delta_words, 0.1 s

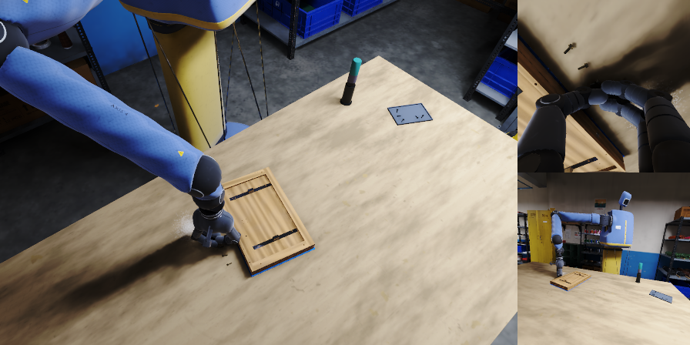R -118 953 450, 0 100 0, -98 0 19, 0, tips 0 -6 157, 15 6 159, -15 4 159. Base. Camera 954, 0 80 60, 100 -1 0

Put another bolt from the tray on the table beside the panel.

R away 1 open 2t500491502i500508501m500509502
